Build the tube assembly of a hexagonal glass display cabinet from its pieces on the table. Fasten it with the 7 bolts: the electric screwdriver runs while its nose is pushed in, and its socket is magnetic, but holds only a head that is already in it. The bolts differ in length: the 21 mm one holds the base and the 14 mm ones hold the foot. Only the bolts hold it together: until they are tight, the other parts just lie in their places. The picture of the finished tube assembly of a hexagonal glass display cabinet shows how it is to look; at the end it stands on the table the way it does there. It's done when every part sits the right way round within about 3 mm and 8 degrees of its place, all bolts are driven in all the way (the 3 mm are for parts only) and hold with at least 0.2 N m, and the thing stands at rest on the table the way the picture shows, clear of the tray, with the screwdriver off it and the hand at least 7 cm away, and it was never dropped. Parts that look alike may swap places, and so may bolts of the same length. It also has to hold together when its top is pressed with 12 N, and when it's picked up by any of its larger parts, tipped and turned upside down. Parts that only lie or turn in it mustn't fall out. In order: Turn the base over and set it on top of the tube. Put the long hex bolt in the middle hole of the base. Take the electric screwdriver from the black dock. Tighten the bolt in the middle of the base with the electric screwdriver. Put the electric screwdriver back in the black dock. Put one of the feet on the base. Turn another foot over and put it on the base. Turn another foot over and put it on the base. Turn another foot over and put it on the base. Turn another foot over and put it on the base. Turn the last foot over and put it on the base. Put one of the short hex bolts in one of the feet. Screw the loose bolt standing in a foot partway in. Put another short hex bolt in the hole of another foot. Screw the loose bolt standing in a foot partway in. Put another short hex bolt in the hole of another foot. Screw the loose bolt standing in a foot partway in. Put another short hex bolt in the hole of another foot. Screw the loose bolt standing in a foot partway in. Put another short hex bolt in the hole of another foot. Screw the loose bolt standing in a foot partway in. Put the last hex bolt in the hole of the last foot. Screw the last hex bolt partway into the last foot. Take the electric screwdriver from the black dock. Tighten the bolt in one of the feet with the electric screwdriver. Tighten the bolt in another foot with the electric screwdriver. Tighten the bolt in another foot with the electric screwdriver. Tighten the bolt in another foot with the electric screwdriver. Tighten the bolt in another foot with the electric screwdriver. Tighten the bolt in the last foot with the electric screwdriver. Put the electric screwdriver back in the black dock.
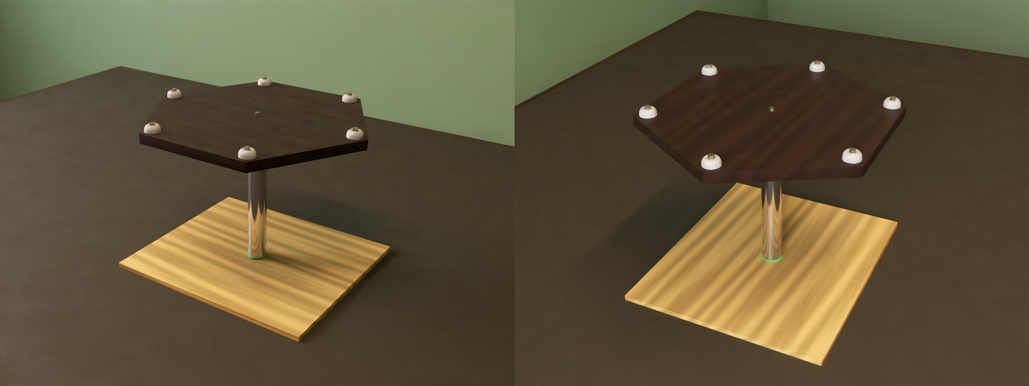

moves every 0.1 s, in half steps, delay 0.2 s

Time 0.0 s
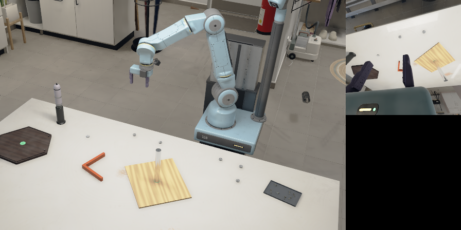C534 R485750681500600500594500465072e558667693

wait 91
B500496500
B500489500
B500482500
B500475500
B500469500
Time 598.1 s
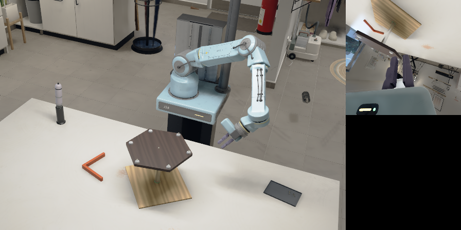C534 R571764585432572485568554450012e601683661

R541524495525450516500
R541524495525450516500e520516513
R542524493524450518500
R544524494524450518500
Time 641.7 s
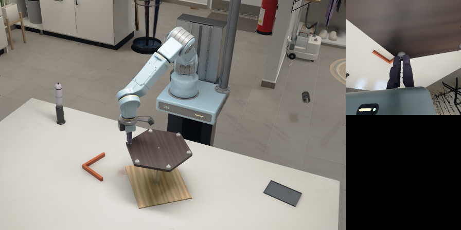C534 R473767590502600495527495404006e522671639

R496504500499606502500e548536474
R497504501499606502500
R497504501500606500500
R497504501500606500500
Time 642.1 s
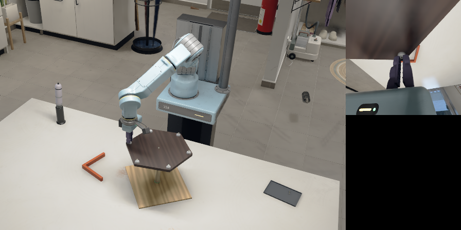C534 R472767590499600496451495413006e532676634

R499504502500608500500
R499504502499608502500
R499504502499608502500e534556475
R501504503500604500500
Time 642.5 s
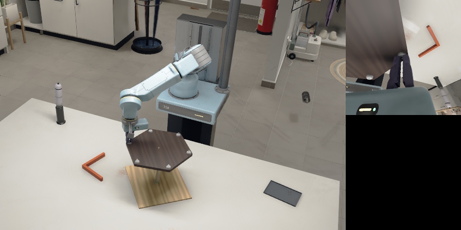C534 R472767591496600499403496474006e540685629

R501504503500606500500
R502504501500608500500
R502504501500608500500
R502504501500606500500
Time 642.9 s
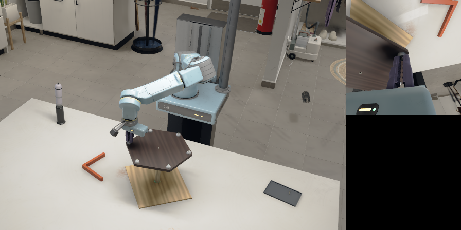C534 R472767591496600502414496551006e546696624

R503504499499604502500e510556485
R503504499499586502500
R501504498500562500500e506544489
R501504498500536500500
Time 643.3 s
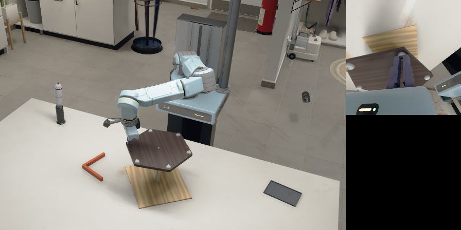C534 R472767592499600504476496597006e548707621

hold
hold
hold
hold
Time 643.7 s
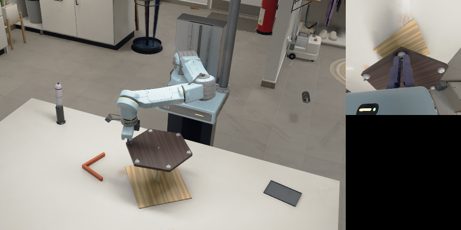C534 R473767592500600504506496600006e548712620

hold
hold
hold
hold
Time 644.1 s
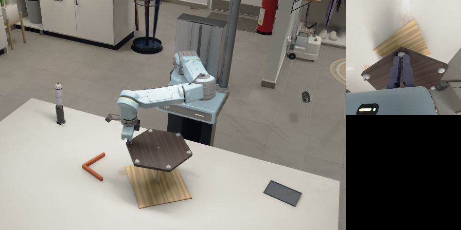C534 R473767592500600505506496600006e549712619

hold
hold
hold
hold
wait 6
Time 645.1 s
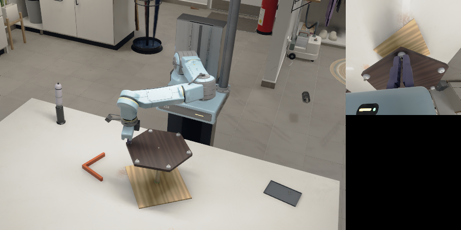C534 R473767592500600504506496600006e549712619

hold
R500500500e500508500
R500496500
R500494500e501508498
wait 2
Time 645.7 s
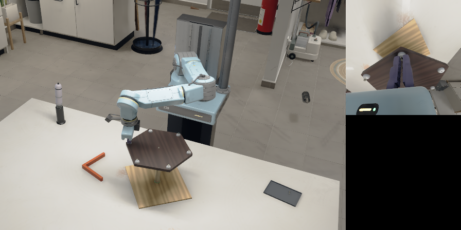C534 R473767592500600504506496600006e549713620

hold
hold
hold
hold
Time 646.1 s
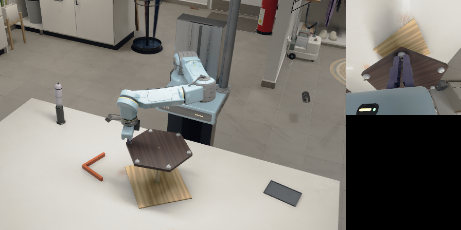C534 R473766592500600504506496600006e549714619

hold
hold
hold
hold
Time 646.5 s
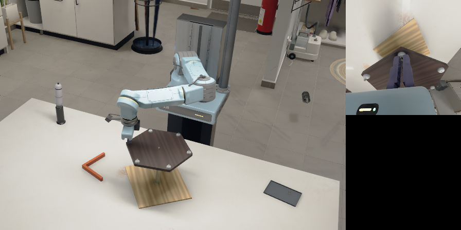C534 R473766592500600504506496600006e549714619

hold
hold
hold
hold
hold
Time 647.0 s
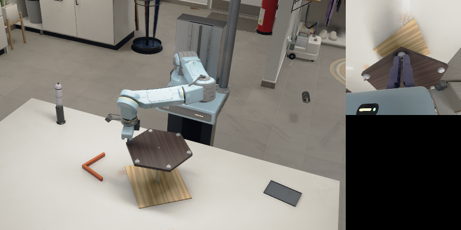C534 R473766592500600504506496600006e549714619

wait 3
R500498500
R500502500500500500514
R500502500500500500512
hold
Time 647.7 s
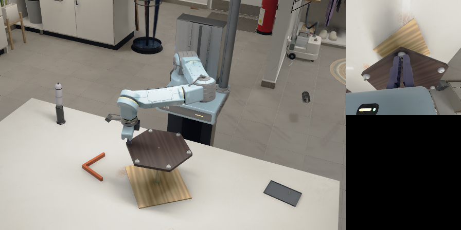C534 R473767592500600504506496600006e549714619

hold
hold
R501500503
R501498507
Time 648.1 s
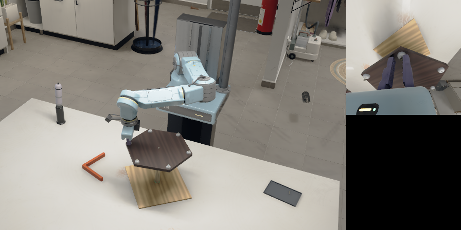C534 R473767592500600504506496600018e549714619

hold
hold
hold
hold
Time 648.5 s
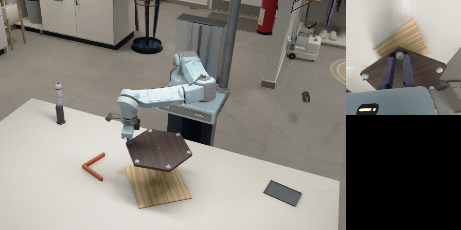C534 R473766593500600504506496600018e549714619

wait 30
R500498500
R500494500
R502486501500500500494
R506478501501494498500
R516476504504486497500
R530478507506474497500
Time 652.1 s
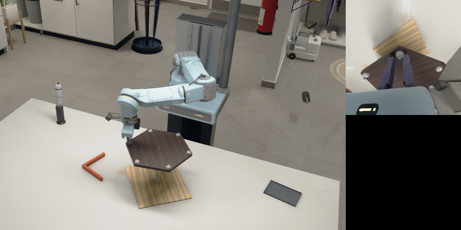C534 R473765593500600504506496600015e549713620

R544484508510462494500
R554490509511452492500
R560498512514446491500
R564498512514442491500
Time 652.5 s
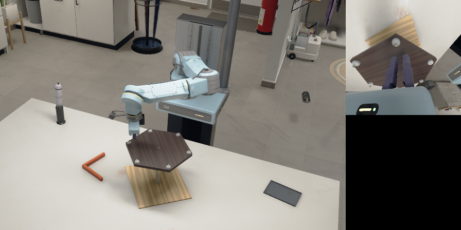C534 R479760594502600509486491599012e553706622

R561498510514444491500
R558500511515444490500
R555500512513442489500
R556500510513442489500
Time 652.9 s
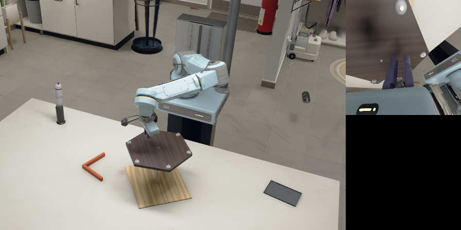C534 R492760596502598520447484583012e561698627

R554498509514444491500
R554498509515446490500
R553498511515446490500
R552500510515444490500
